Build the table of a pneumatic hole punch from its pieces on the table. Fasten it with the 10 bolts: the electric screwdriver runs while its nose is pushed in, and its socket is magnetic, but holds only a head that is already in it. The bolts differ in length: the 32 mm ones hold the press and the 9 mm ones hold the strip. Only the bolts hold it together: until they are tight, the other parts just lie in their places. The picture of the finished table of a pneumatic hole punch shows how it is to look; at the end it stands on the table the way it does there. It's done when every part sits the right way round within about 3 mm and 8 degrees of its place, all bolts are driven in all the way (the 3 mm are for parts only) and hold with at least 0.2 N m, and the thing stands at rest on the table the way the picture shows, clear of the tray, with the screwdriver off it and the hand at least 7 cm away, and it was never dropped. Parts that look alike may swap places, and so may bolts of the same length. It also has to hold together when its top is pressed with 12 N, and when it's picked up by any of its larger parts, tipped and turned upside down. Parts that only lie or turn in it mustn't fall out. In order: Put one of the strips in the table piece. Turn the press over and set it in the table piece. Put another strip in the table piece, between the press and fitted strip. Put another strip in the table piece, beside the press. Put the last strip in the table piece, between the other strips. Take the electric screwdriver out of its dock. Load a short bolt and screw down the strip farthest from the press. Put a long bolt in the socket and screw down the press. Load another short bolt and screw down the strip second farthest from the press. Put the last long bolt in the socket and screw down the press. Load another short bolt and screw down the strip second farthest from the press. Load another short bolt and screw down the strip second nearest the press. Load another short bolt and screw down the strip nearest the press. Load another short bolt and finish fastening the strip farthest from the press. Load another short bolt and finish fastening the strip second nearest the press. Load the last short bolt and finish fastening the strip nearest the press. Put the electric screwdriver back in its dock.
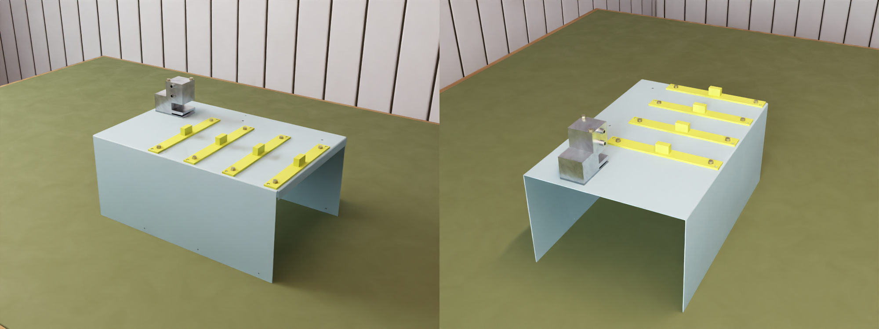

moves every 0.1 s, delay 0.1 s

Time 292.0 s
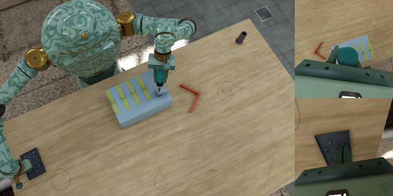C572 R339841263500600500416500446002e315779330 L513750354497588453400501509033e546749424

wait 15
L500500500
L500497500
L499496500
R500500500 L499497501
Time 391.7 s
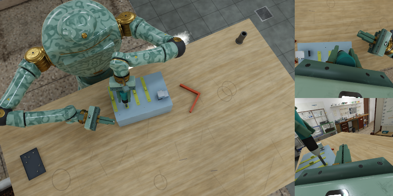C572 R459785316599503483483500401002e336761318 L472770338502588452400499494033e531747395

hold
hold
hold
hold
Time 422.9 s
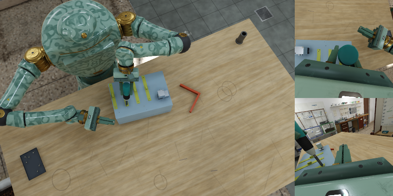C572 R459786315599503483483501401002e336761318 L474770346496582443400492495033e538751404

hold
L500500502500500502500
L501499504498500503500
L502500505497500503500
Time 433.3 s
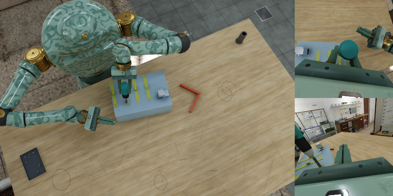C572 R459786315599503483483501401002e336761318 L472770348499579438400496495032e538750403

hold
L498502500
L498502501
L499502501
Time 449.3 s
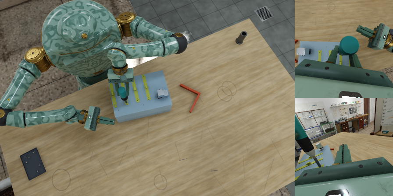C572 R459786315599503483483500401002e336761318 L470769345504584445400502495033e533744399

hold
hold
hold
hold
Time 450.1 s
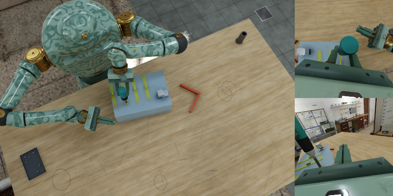C572 R459786315599503483483500401002e336761318 L470769345504583445400501496033e533744399

L499501499
L498500499
hold
L499500500
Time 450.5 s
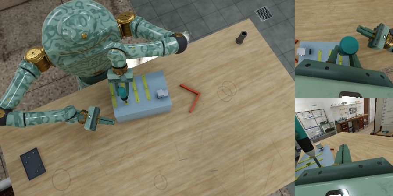C572 R459786315599503483483500401002e336761318 L470769345504584446400502495033e533744399

hold
hold
hold
L499501499
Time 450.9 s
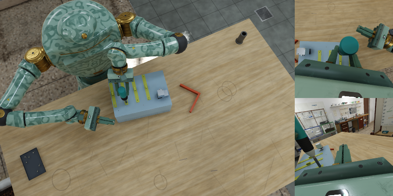C572 R459786315599503483483500401002e336761318 L470769346504583445400501495033e533744399

hold
hold
hold
L499500499
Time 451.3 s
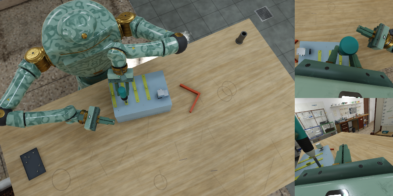C572 R459786315599503483483500401002e336761318 L470769346504584445400502495033e533744399

hold
hold
hold
hold
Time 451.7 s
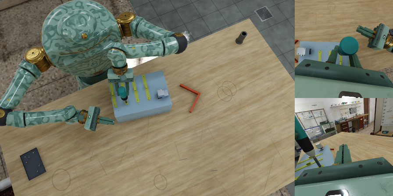C572 R459786315599503483483500401002e336761318 L470769345504583445400501495032e533744399

hold
hold
hold
hold
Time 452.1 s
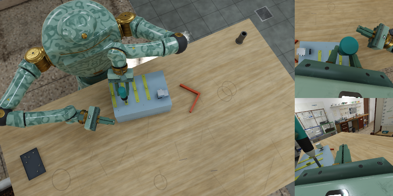C572 R459786315599503483483500401002e336761318 L470769345504583445400501496033e533744399

hold
hold
L499501499
L499501500
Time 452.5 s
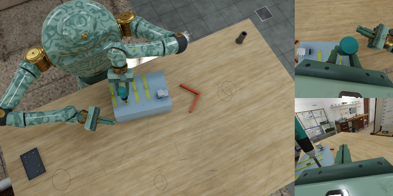C572 R459786315599503483483500401002e336761318 L470769345504583445400502496033e533744399

hold
hold
hold
hold
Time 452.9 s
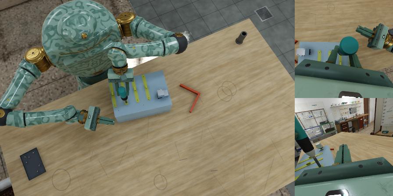C572 R459786315599503483483500401002e336761318 L470769346504583444400501496033e533744399

hold
L499500499
L499499498499500501500
L499499498499500500514
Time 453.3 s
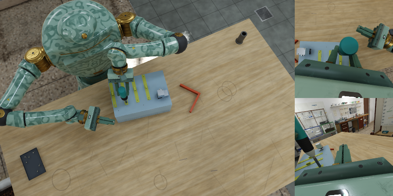C572 R459786315599503483483500401002e336761318 L470769345504584445400502495033e533744399

L499499498499500500508
Le501506498
hold
hold
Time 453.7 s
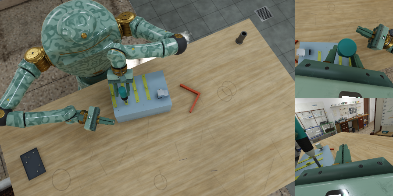C572 R458785315599503483483500401002e336761318 L470769345504583445400502495041e533744398

hold
L500500500
L500501500502500500500
L499502499505500500500
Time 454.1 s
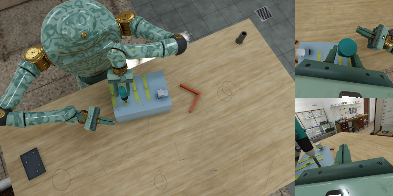C572 R459786315599503483483501401002e336761318 L470769345504584445400502495041e533745398

L499502497507500500500
L499502497508500501500
L500502497508500501500
L500502498506500500500
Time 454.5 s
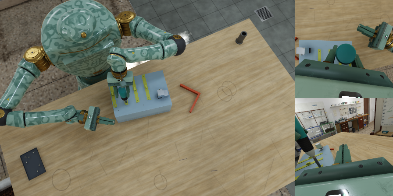C572 R458786315599503483483501401002e336761318 L469770343503589454400501496041e531744397

L500501499503500500500
hold
hold
L500499501500500500460
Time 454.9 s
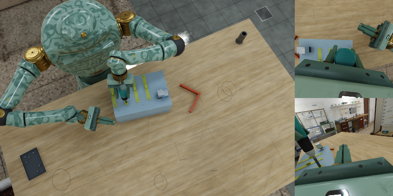C572 R459786315599503483483500401002e336761318 L470771343503591458400501496041e530743396

hold
L499499501500500500500
hold
hold
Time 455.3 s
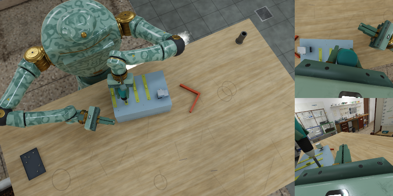C572 R459786315599503483483501401002e336761318 L470771343504591459400502496033e530743396

hold
hold
hold
L499500500
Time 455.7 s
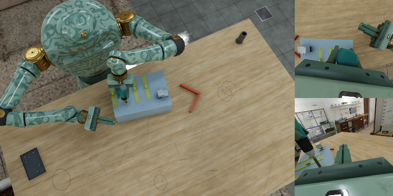C572 R459786315599503483483501401002e336761318 L470771343504591460400502496033e530743396

hold
hold
hold
L499499500
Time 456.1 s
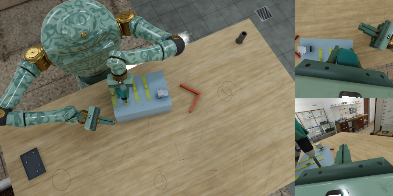C572 R458786315599503483483501401002e336761318 L470771343504591460400502496033e530743396

L499499500
hold
hold
hold
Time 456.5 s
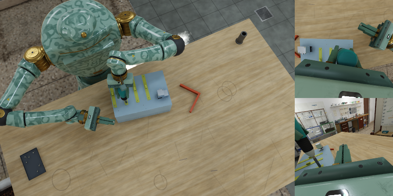C572 R459786315599503483483501401002e336761318 L470771343504591459400502496033e530743396

hold
hold
hold
hold
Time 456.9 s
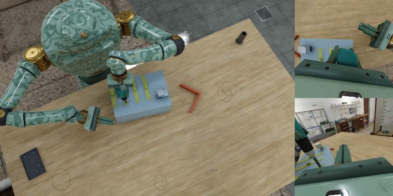C572 R458786315599503483483500401002e336761318 L470771343504592460400502496033e530742396

hold
hold
L499501500
L499500500
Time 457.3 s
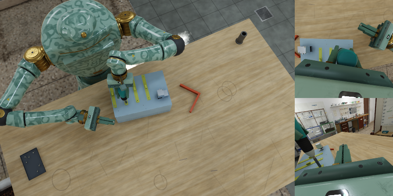C572 R459786315599503483483500401002e336761318 L470771343504591459400502496033e530743396

hold
hold
hold
hold
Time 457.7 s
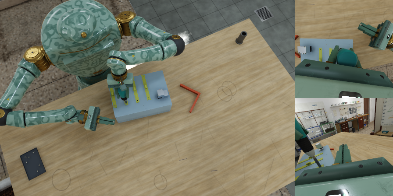C572 R459786315599503483483500401002e336761318 L470771343503591460400502496033e530743396

hold
hold
hold
hold
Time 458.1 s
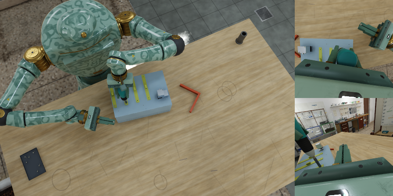C572 R459786315599503483483501401002e336761318 L470771343503591460400502496033e530742396

hold
hold
L498500499500500500500
L496501498501500499500
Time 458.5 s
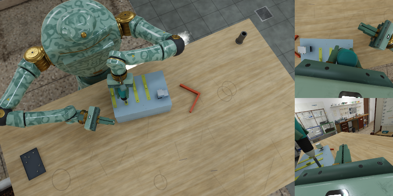C572 R459786315599503483483500401002e336761318 L470771343504592460400502496033e529742395

L495501499501500498500
L496502501499500498500
L496503502498501498500
L495503503497501498500
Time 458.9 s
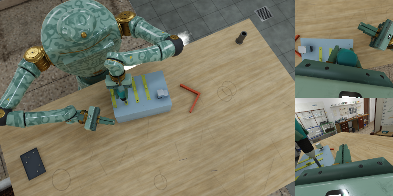C572 R459786315599503483483500401002e336761318 L469771343506592461400505495033e528741394

L495502504496501498500
L495502506496502498500
L495502506496502498500
L495502506497502498500
